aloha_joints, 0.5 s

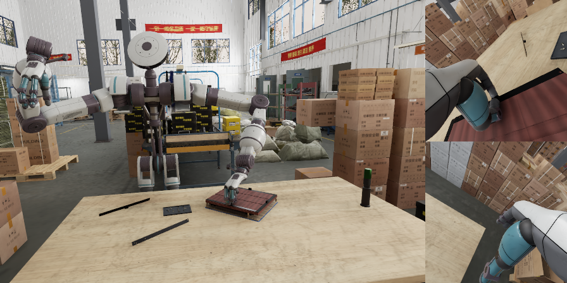R joints 68 57 -22 112 63 -105 32, 619 -386 605, 0 0 -100, 100 0 0, 119, tips 21 -13 152, 30 130 154, 6 130 155. L joints 42 79 -79 106 58 -3 6, 500 395 48, 18 -12 -98, -80 57 -22, 0, tips 24 -46 132, 27 -69 135, 9 -56 79. Torso joints 567. Base. Camera 1755 147 630, -97 13 -19, 14 99 -3
[0.731, 1.381, -1.375, 1.858, 1.004, -0.052, 0.113, 0.00, 0.024, -0.046, 0.132, 0.027, -0.069, 0.135, 0.009, -0.056, 0.079, 1.183, 0.994, -0.387, 1.955, 1.108, -1.838, 0.550, 1.00, 0.021, -0.013, 0.152, 0.030, 0.130, 0.154, 0.006, 0.130, 0.155, 0.567, 0.000, 0.000, 0.000]

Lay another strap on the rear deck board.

[0.769, 1.365, -1.372, 1.872, 1.019, -0.203, 0.105, 0.00, 0.025, -0.052, 0.129, 0.029, -0.059, 0.131, 0.009, -0.055, 0.079, 1.184, 0.994, -0.387, 1.956, 1.108, -1.838, 0.551, 1.00, 0.021, -0.013, 0.152, 0.030, 0.130, 0.154, 0.006, 0.130, 0.155, 0.567, 0.000, 0.000, 0.000]
